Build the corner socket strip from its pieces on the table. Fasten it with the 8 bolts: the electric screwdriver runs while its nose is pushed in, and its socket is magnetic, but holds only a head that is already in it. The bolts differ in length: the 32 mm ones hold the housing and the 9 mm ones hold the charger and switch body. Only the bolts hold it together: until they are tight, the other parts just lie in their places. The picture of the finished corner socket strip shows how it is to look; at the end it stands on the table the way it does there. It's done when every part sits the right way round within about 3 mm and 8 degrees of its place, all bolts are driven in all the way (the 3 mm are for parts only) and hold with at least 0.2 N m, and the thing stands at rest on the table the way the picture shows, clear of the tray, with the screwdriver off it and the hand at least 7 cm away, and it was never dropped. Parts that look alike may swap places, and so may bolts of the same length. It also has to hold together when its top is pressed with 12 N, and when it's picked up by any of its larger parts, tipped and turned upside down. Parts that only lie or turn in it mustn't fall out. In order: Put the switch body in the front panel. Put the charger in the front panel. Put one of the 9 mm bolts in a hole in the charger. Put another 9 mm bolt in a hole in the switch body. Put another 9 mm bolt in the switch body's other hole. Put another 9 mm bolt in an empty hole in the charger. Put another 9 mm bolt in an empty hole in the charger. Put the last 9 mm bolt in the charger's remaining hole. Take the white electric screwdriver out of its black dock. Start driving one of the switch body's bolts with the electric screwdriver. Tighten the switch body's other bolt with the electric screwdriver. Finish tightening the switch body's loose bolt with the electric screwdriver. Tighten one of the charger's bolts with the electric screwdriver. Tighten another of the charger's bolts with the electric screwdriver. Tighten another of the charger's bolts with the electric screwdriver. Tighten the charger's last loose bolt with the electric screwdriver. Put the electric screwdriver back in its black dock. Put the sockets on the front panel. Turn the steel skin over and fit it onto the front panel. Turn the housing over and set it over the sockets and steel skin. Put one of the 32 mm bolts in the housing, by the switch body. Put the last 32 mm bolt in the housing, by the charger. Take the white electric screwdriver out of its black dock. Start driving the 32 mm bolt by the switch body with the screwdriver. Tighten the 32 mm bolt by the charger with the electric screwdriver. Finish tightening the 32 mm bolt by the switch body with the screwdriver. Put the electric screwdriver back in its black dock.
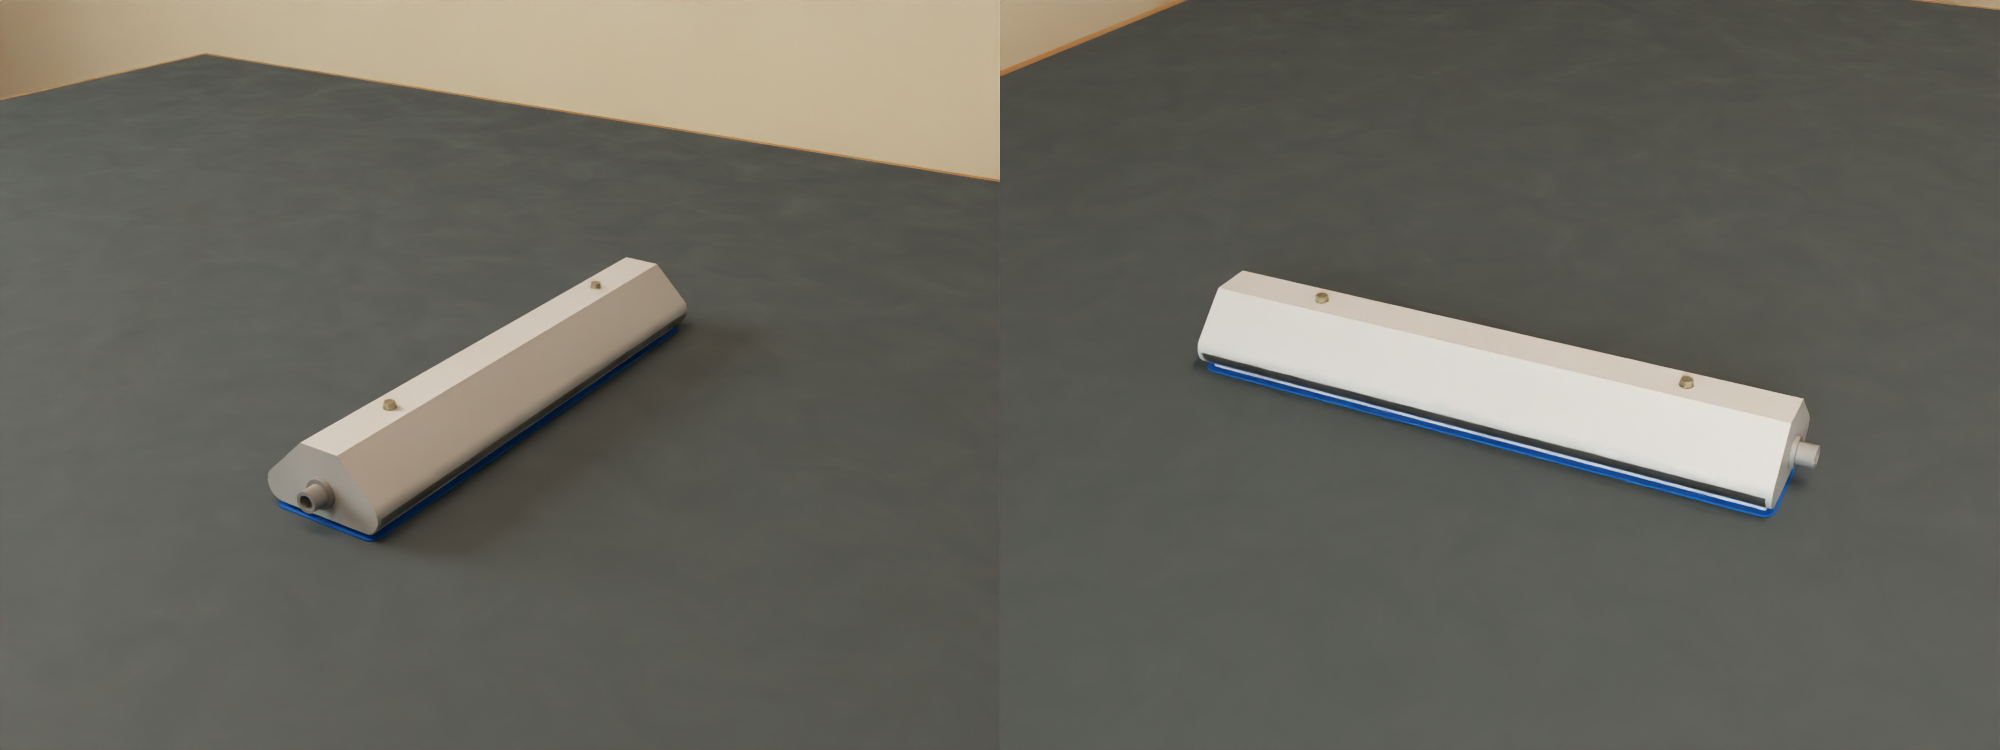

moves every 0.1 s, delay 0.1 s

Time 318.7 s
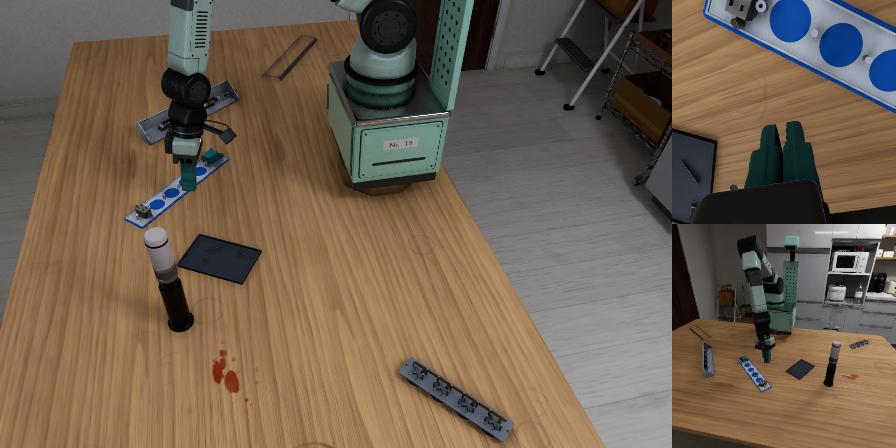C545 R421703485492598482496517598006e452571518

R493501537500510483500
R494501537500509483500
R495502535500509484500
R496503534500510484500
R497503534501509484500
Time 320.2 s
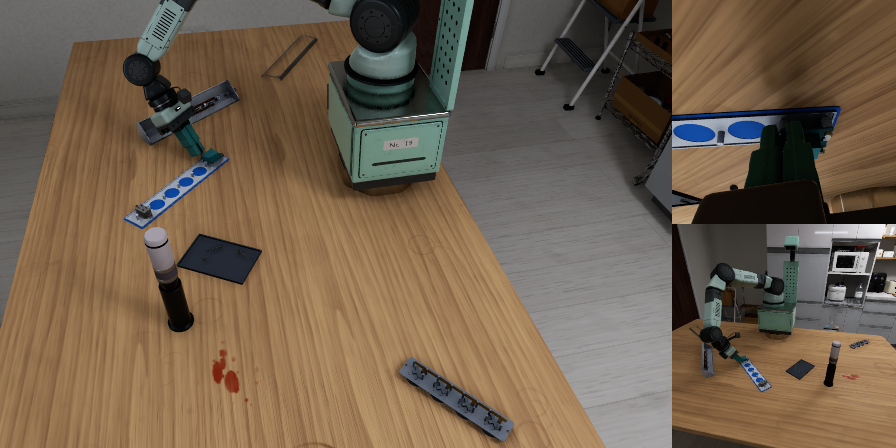C545 R419711526546586476541504591006e445602560

hold
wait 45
R500502500
R500504499500501501500
R500505499
hold
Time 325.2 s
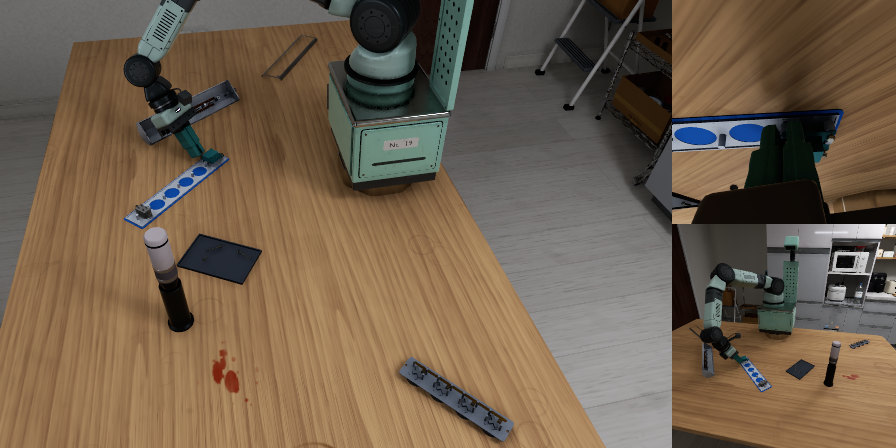C545 R419712525544586475541505591006e445602559

hold
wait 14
R500501500
R500503500
R500504500
R500504500
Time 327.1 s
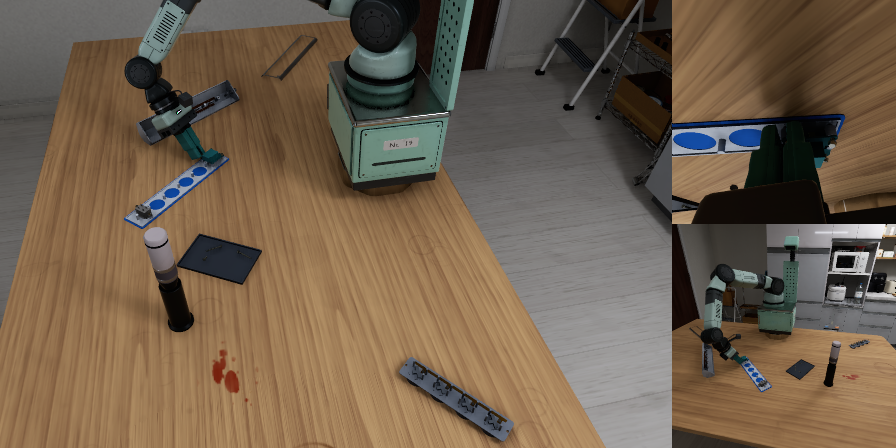C545 R419713525545586475542505591006e445603559

hold
hold
hold
hold
hold
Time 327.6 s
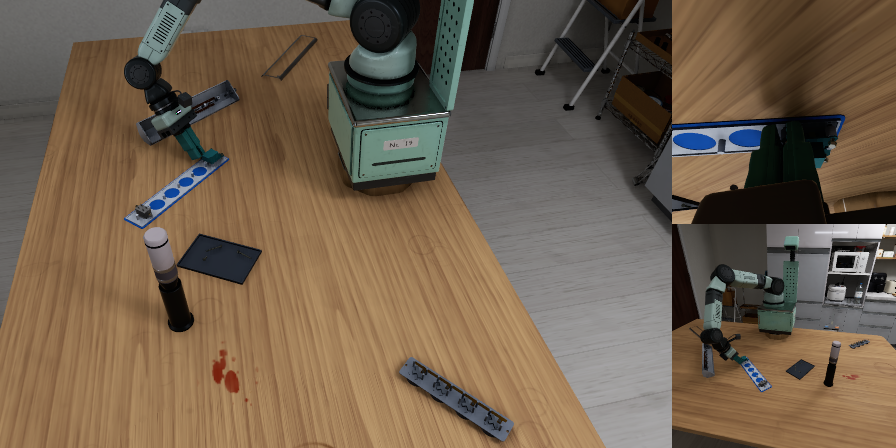C545 R419713525545586475541505591006e445603559

hold
hold
hold
hold
hold
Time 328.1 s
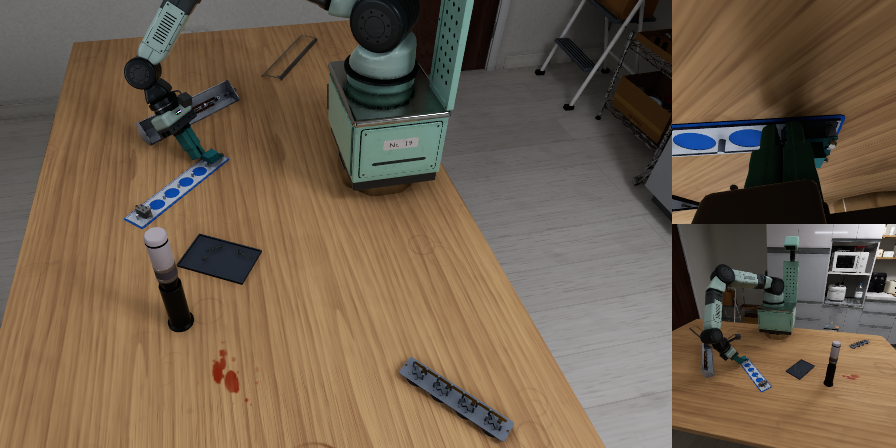C545 R419713525545586475541505591006e445603559

hold
hold
hold
hold
hold
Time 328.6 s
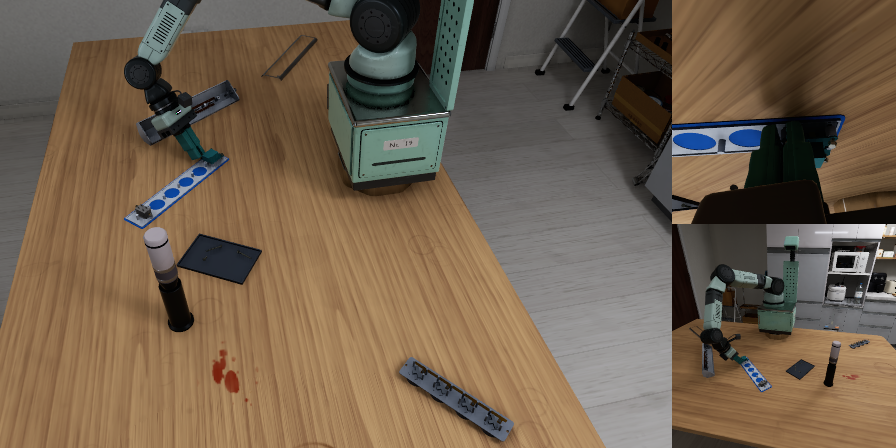C545 R419713525545586475541505591006e445603559

hold
R500502500
R500498500
R500496500
R500496501
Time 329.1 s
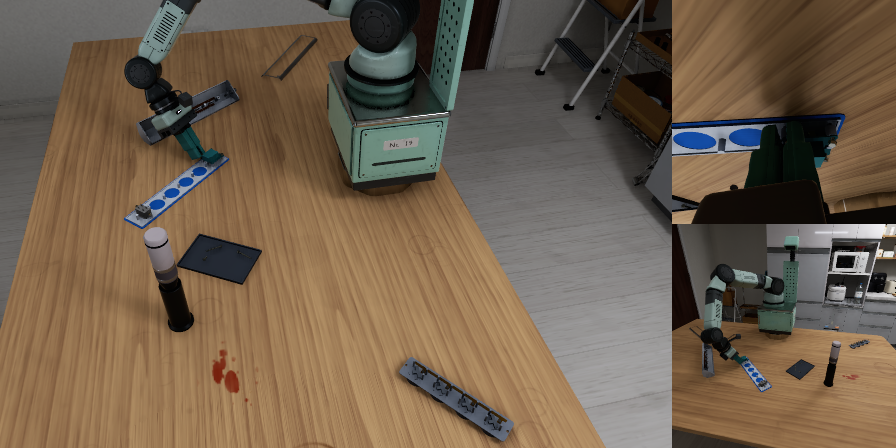C545 R419712525544586475541505591006e445603559

hold
hold
hold
hold
hold
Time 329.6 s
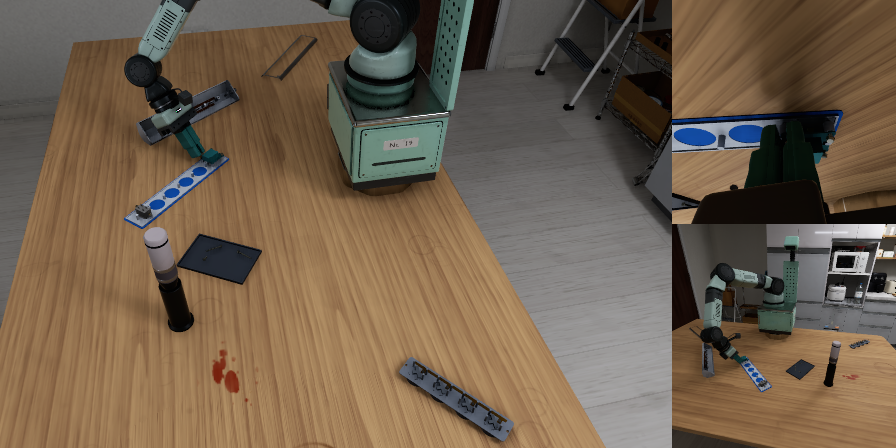C545 R419712526544586475542505591006e445602560

hold
hold
hold
hold
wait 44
Re499499496
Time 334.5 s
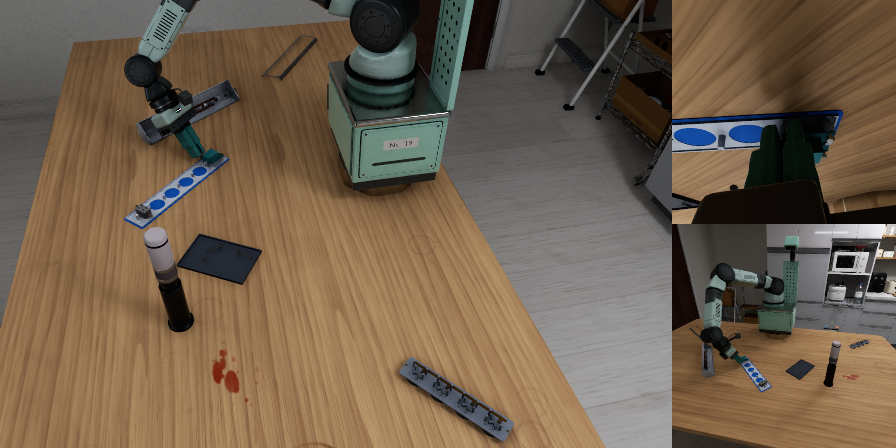C545 R419712526544586475542505591006e445602560

R499501500499499499500
R499502500
hold
hold
hold
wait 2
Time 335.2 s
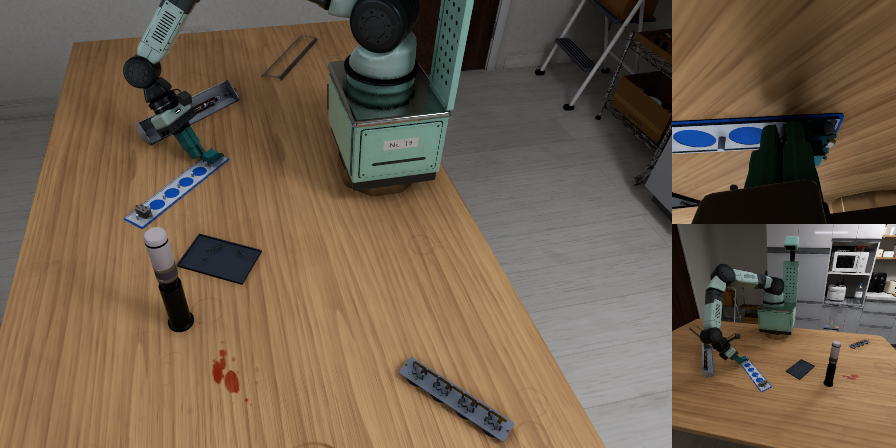C545 R419712526545585475541505591006e445603559

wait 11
R500501500
R500503500
R500504500
R500503500
R500502500
hold
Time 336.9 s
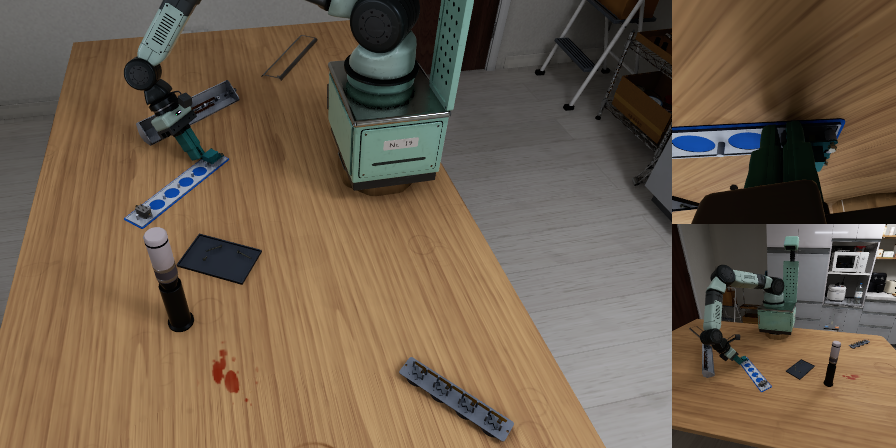C545 R419714526545585475541505591006e444604559

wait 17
R500501500
hold
R500501500500500500515
R500500500500500500505
hold
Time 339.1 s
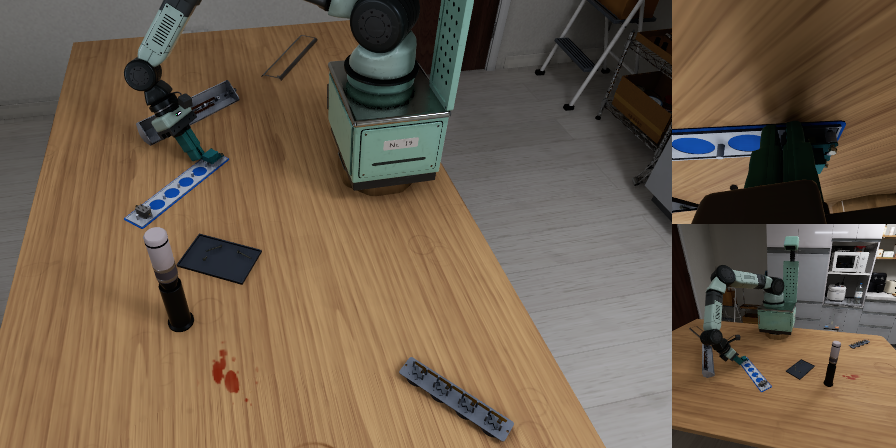C545 R419714526545585475541505591008e444604558

hold
hold
hold
hold
hold
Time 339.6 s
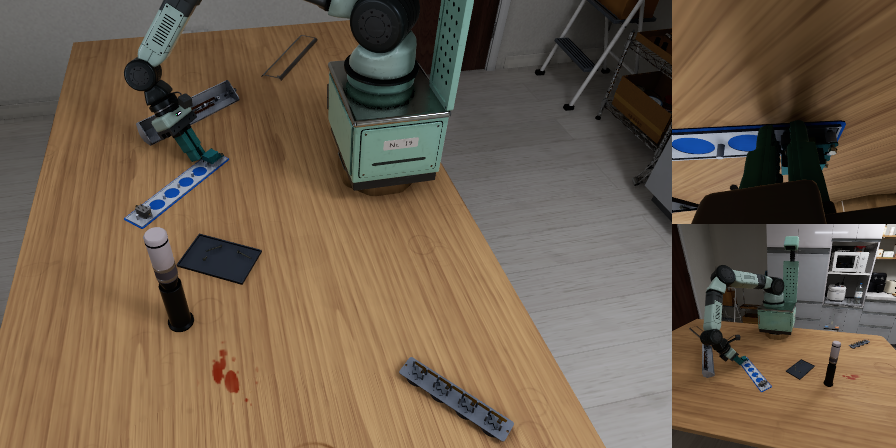C545 R419714526545585475541505591011e444604558

hold
hold
hold
hold
hold
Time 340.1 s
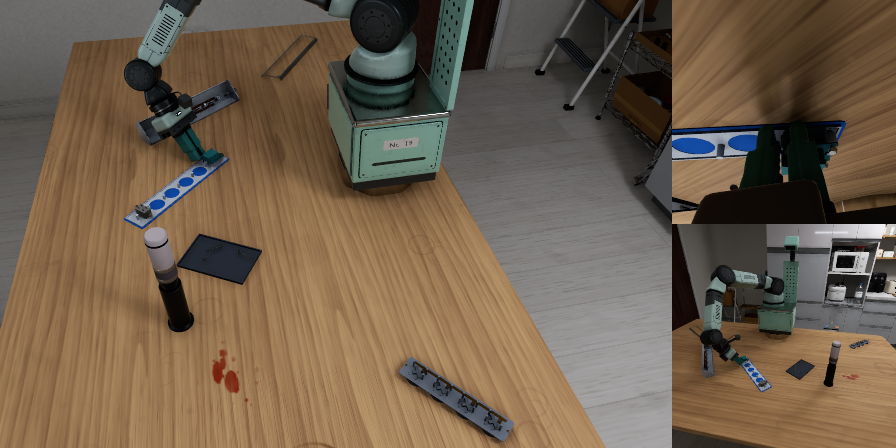C545 R419714526545585475541505591011e444604558

hold
hold
hold
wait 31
R500495499
R499487498500500500505
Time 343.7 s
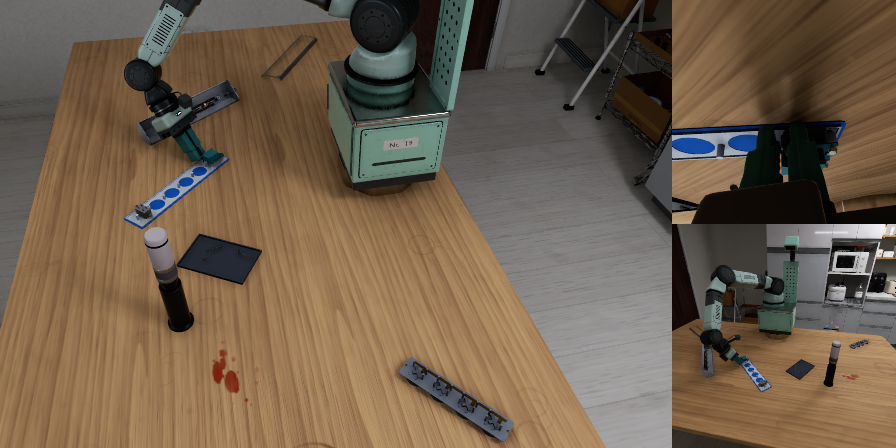C545 R419714526545585475541505591011e444604558

R499484492499496502500
R499487483498491505500
R498490475498487506497
R498493471498485507500
R498494469497484508500
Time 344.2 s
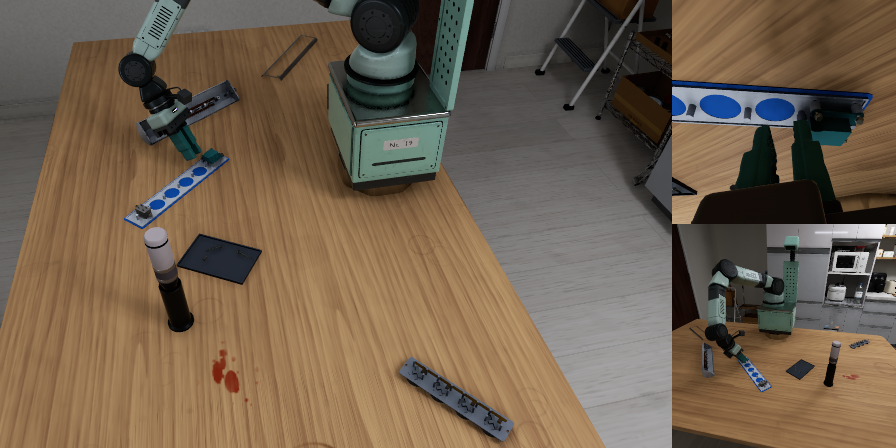C545 R418707517543588479527510596014e445598555

R497494469497484508500
R498494468497484508500
R499495468497484508500
R500495468497484508500
R499496467497484508500
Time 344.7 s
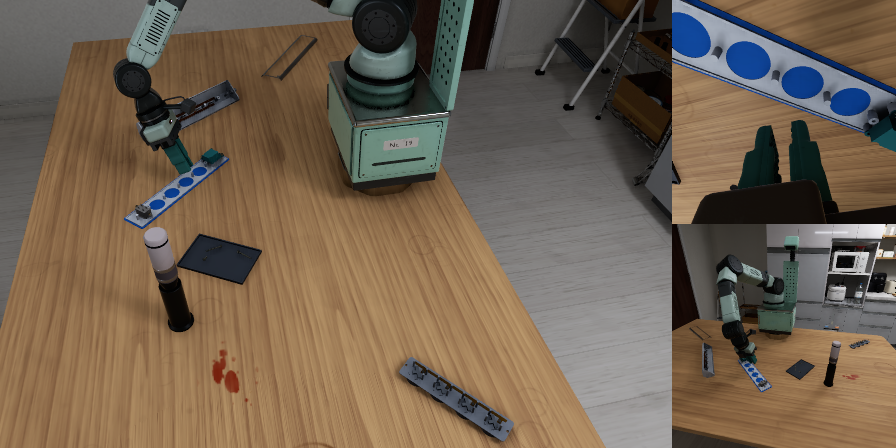C545 R417704500534593486495517598013e443593544

R500497467497484508500
R500497466497484508500
R502497468497484508500
R505497468497484508500
R506498469497484508500e501495483
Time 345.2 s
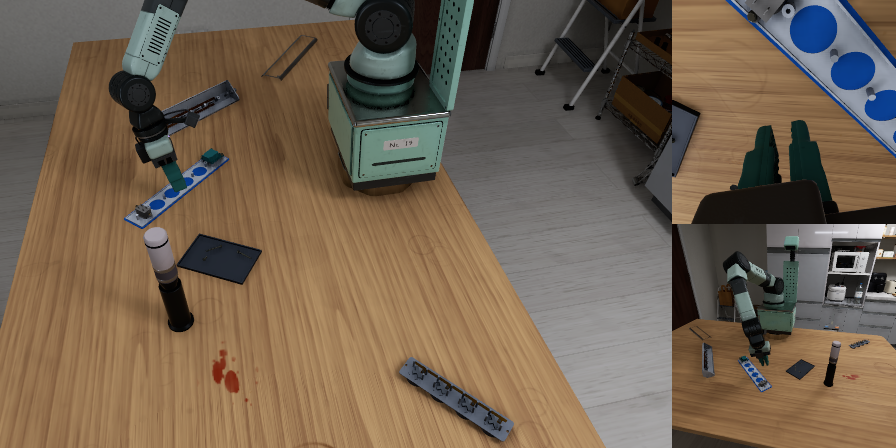C545 R417703483524597490463519591013e443589533

R506499468497484508500
R507500467497484508500
R509501467497484508500
R510502468497484508500
R510502466497484508500
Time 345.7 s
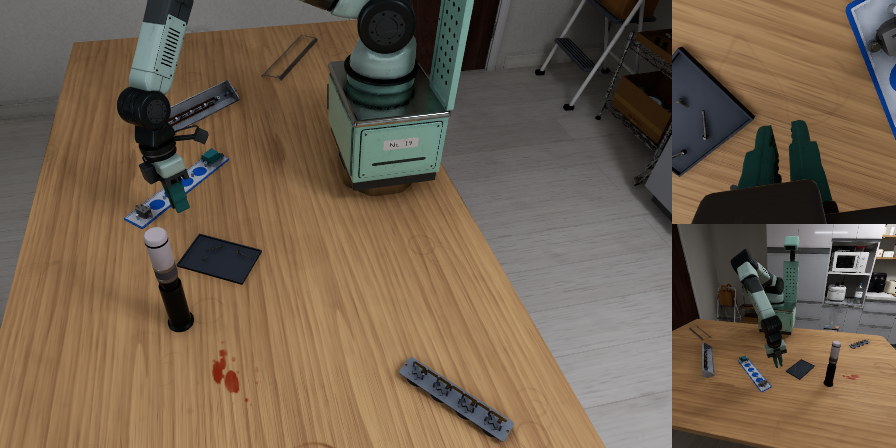C545 R421703465512599490435516575013e443587521

R511502466497484508500
R512502467497484508500e505498476
R513502468497484508500
R514503468497484508500
R513503471497486507500
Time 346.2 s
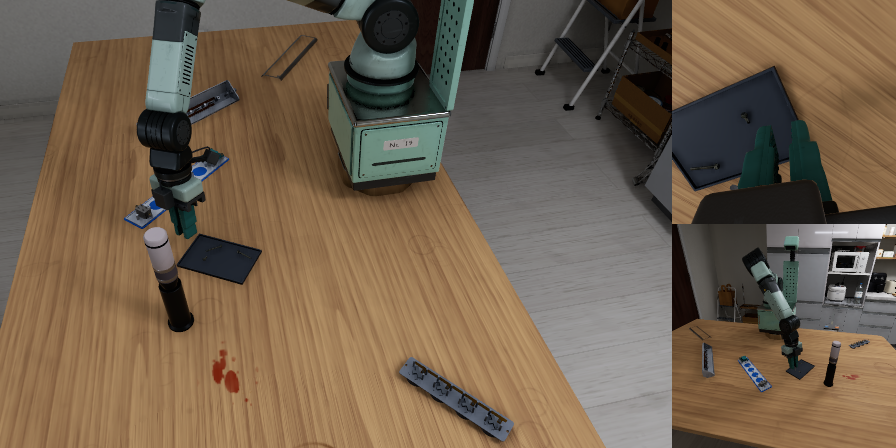C545 R427704447501599487414508551013e446585508

R511503474498488506500
R509502480498490505500
R507501486498493504500
R504500493499496502500
hold
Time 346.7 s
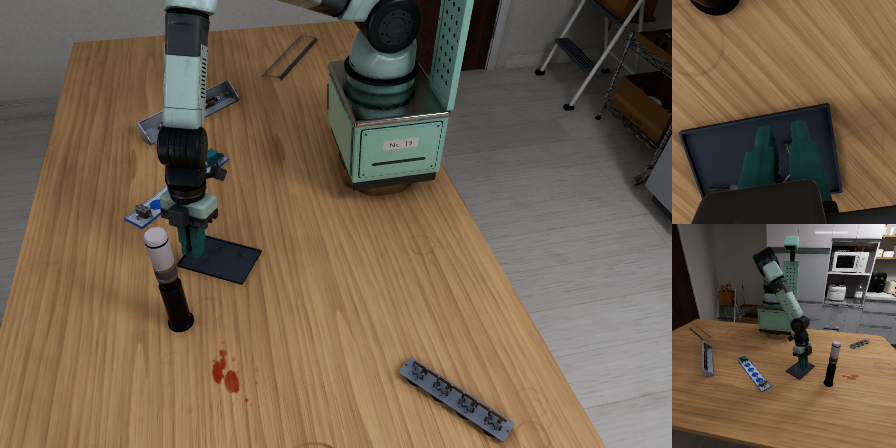C545 R432705436494598483406501534013e449584496

R500500499
hold
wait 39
R500501501
R501505503
R502511505501501500500
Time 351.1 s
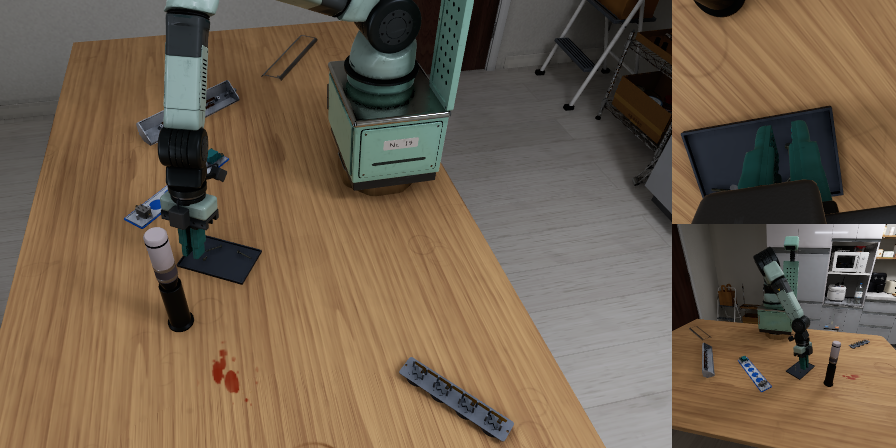C545 R432705436494598483406500534013e449584496

R503516506
R503518506500501500500
R502517506
R501514504e498508496
R500508501
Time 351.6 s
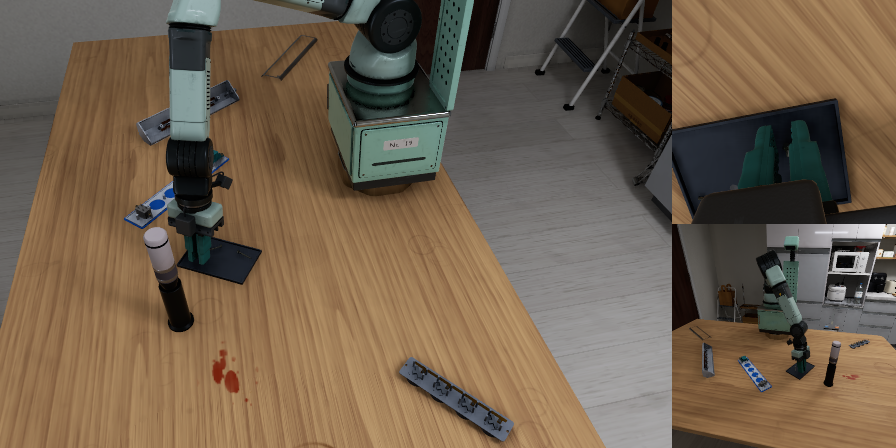C545 R434713439494598483406500535013e449587492

hold
hold
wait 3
R501500500
R501501500
R501501500
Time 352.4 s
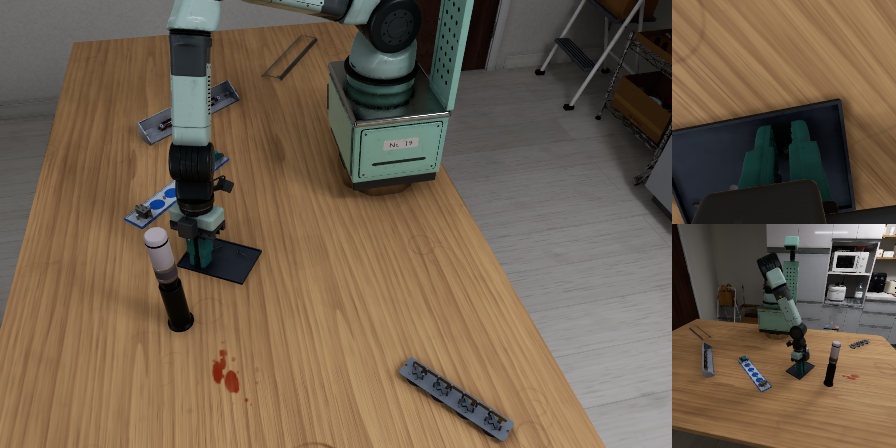C545 R434715439494598483406500535013e449589492

R501502500
hold
R500502499
hold
R500500500
R500500500
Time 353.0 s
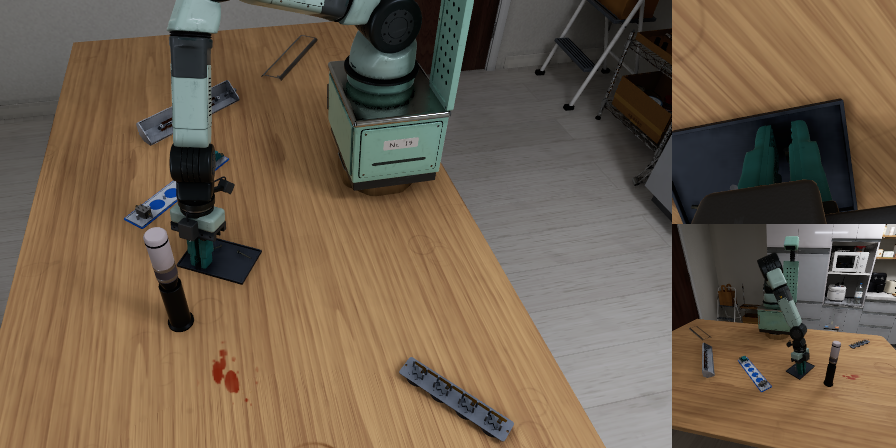C545 R434716439494598483406500535013e449589491

hold
hold
hold
hold
hold
hold
hold
R500499500500500500487
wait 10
R501498499
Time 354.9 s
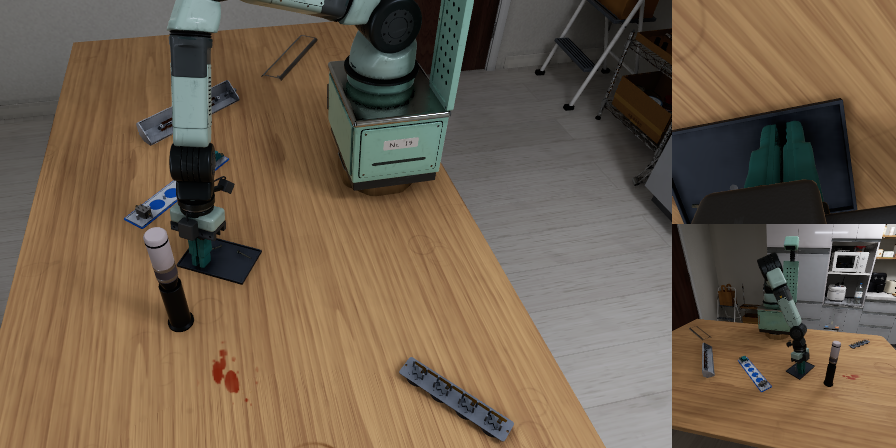C545 R434715439494598483406500535006e449589491

R501494500500498500500
R502492500500496500500
R504495501500492500500
R507498502500489500500
R510500502500486500500
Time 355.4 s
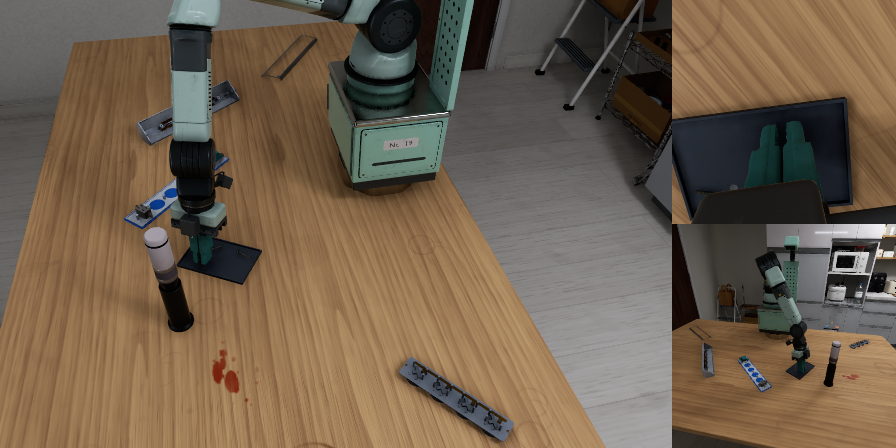C545 R435713439495598483404500526006e449587493

R510500501500484500500
R510500502500483500500
R510500502500483500500
R510500501500484500500
R509501500500486500500
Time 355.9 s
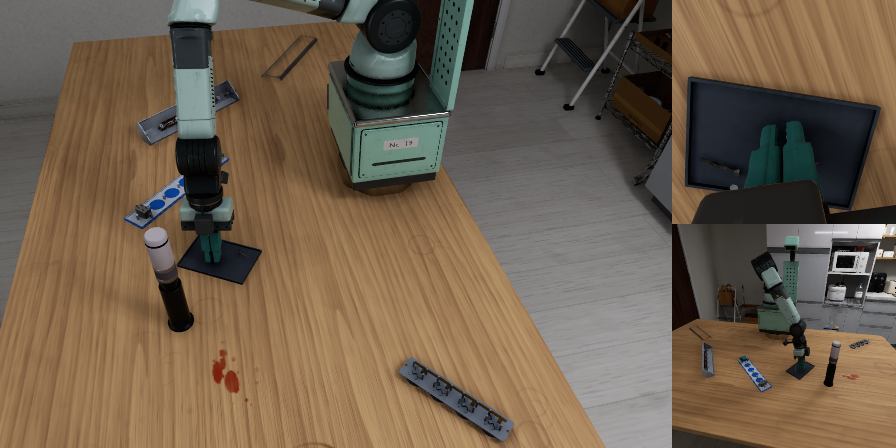C545 R441713440500598482400500497006e447589497

R507502500500488500500
R505503501500492500500
R503506501500496500500
R501507501500498500500
R500505500
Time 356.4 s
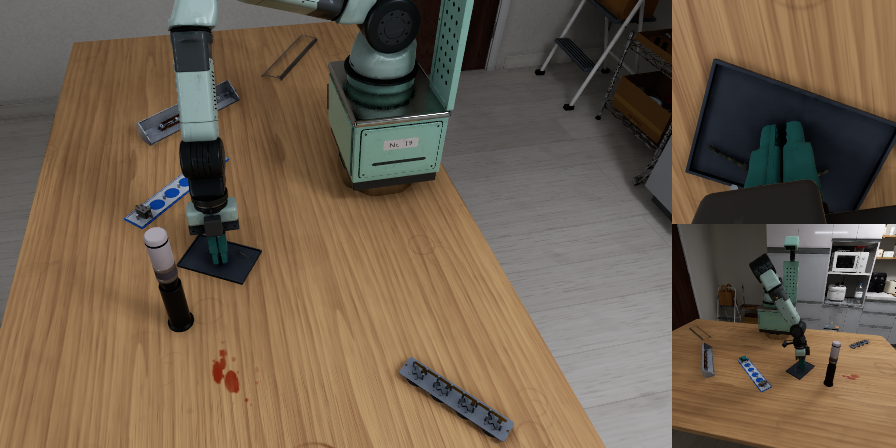C545 R444715440503598483402500481006e445591499

R500501500500500500514
R500500500500500500507
hold
hold
hold
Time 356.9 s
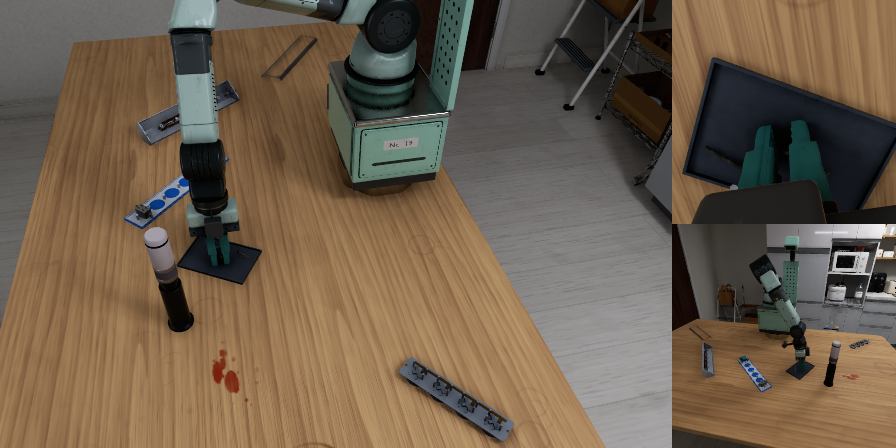C545 R444715440503598483402500481013e445592499

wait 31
R500495501501501500500
R499488502501502500500
R499488503502506500500
R501493505504510500500
R502498508506513499500e505494493
R500499509508516499500
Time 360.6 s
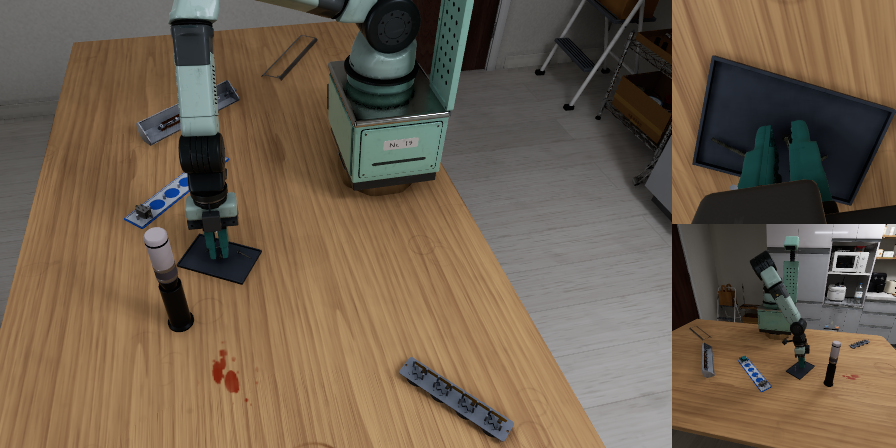C545 R444711442502599486401500489013e447587498

R499499510508517499500
R500498510508517500500
R500499510508516500500
R500499509507517500500
R500499509507517501500
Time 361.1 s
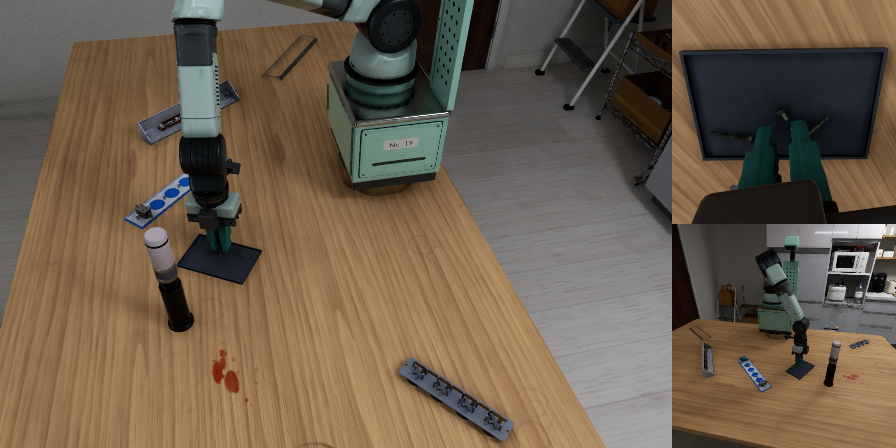C545 R444711447501600500402501520013e450585493

R500498508507517501500e504498492
R500498508507516501500
R499499509507517502500
R499498508507517503500
R500498507507516503500
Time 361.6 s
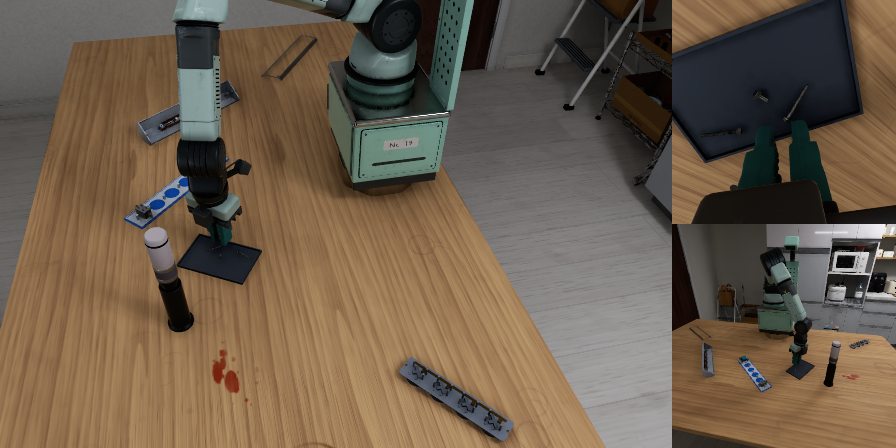C545 R443710452501599512413495549013e453584488

R499498507507516503500
R498499507506517504500
R499498507506516505500
R499498507506517505500
R499498505506517505500
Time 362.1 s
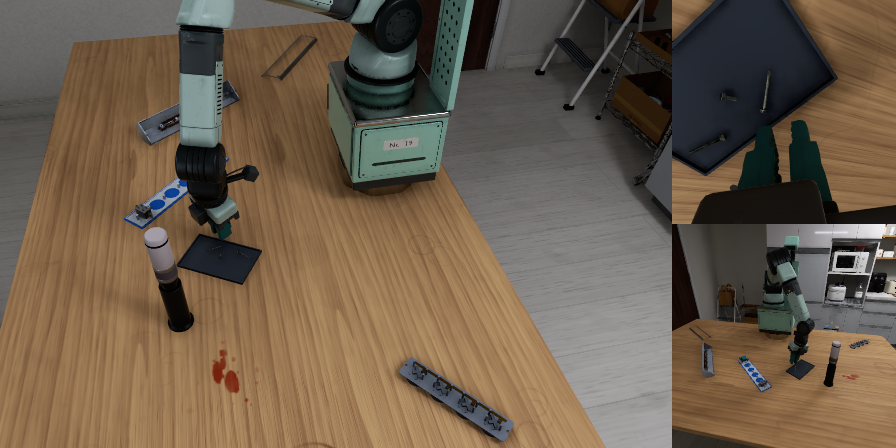C545 R443709456500597524433482572013e456583482

R498498505506517506500e505502491
R498498504505516506500
R499499504505516506500
R499499503505515507500
R498498503505516508500
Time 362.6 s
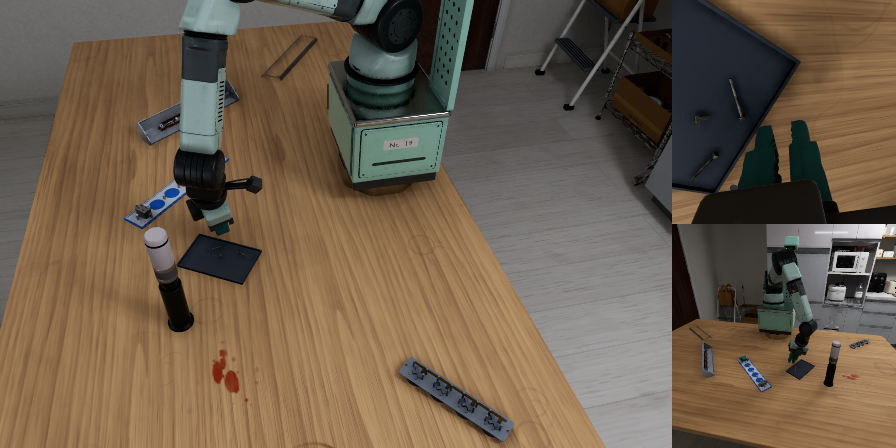C545 R442708458499594534461468586013e459583477

R498498502505516508500
R498498501504516508500
R498498501504516508500
R498498500504516508500
R499499499504515508500
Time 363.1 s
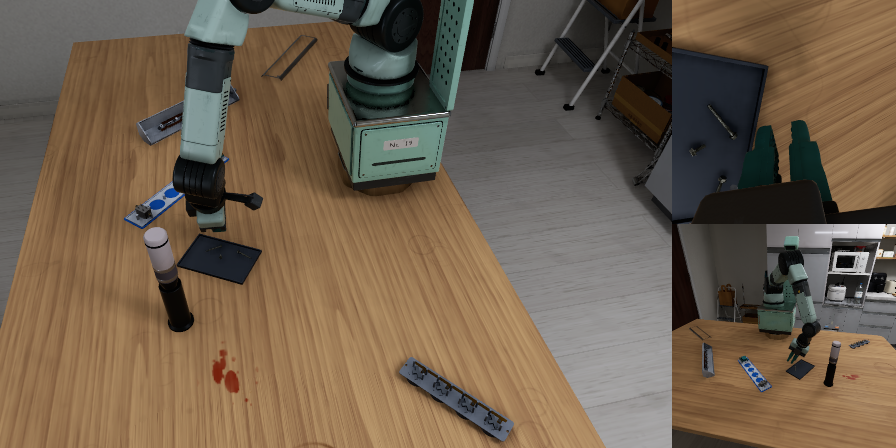C545 R441707459497590543493457590013e464584471

R499498499503515509500
R500498499503515509500
R499498498503515510500
R499499498503515510500
R500499497502515510500
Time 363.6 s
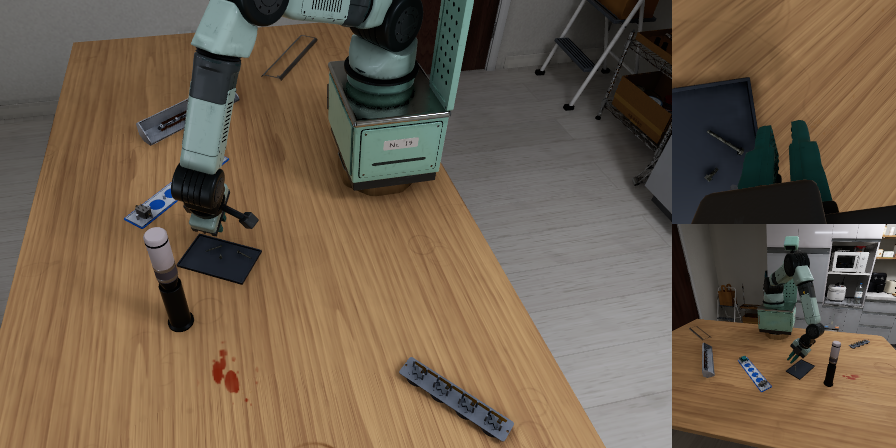C545 R441706459495587549526453584013e468586465

R500499496502515511500
R500499495502515511500e507504492
R500498495501515510500
R500498494501515510500
R500498493501514511500
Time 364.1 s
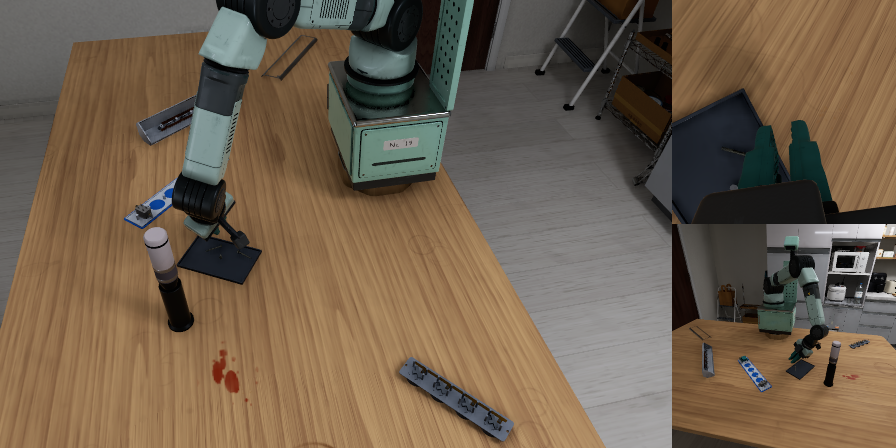C545 R440705456494584554557459571013e472588460

R501498493501514511500
R501498492500514511500
R501498491500514511500
R502498490500514512500
R502498490499514512500
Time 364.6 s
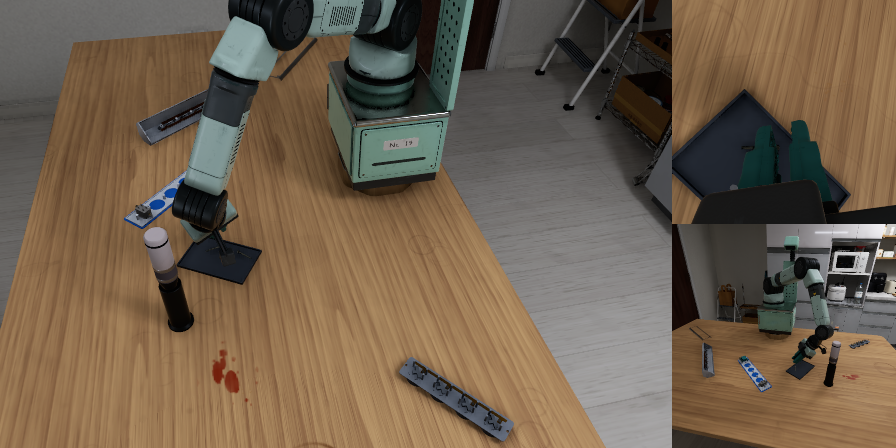C545 R441704452492582557581472551013e477590455

R502498490499514512500
R503497489499514511500
R503498490499513510500
R502499491499511509500
R502500493500508507500
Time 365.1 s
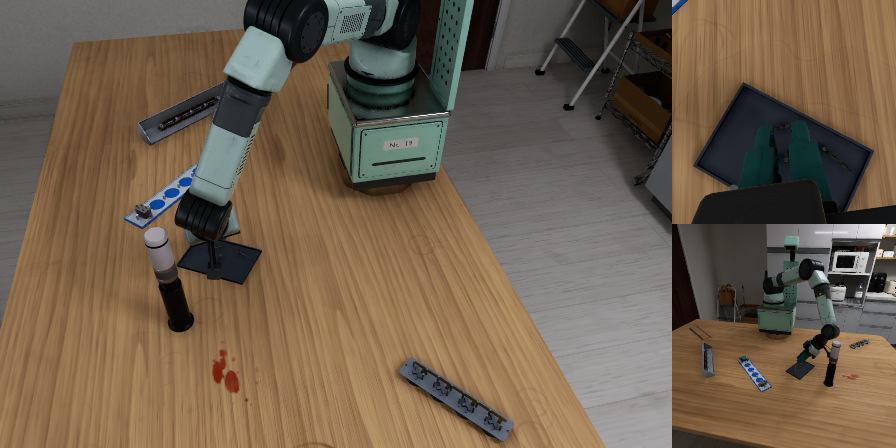C545 R442703447489580558596492528013e483592450

R502500494500506505500
R500499498500503503500
hold
hold
hold
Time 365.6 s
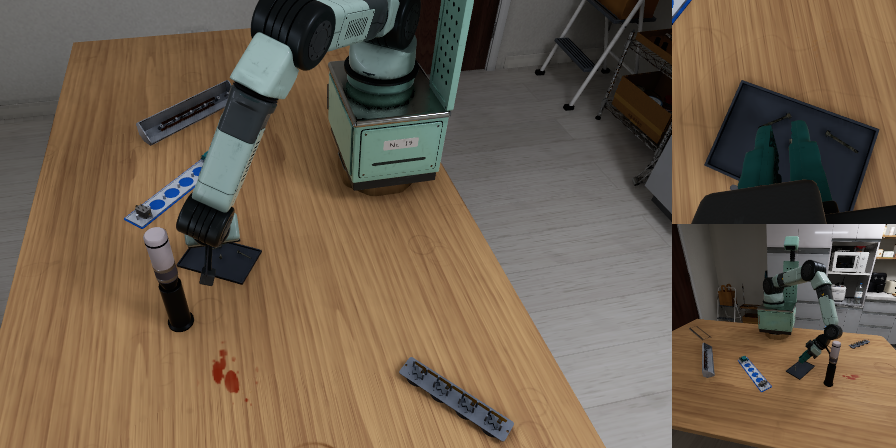C545 R443703444488580559598500520013e485594448

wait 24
R500501500501501501500
R500504500503501501500
R500508501505500501500
R500511502508500501500
R500513501510501502500
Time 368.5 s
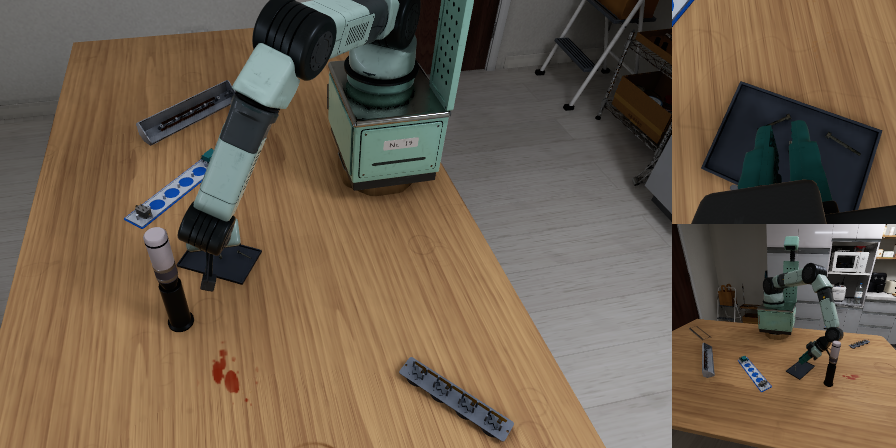C545 R443705445488576564598500519013e486597447

R500513502510501502500
R500513502508501502500
R500513501506500501500
R501510500
hold
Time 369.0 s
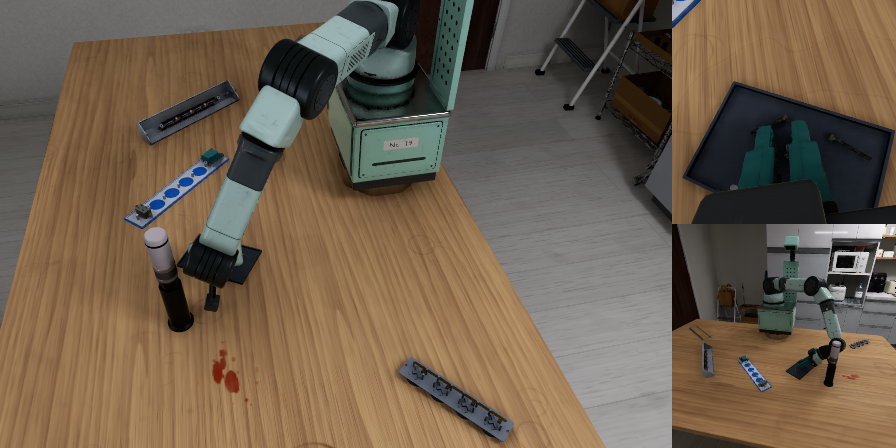C545 R443712445487566574598500518013e487612443

R500501500
hold
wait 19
R500501500
R500503501500501501500
R500504501
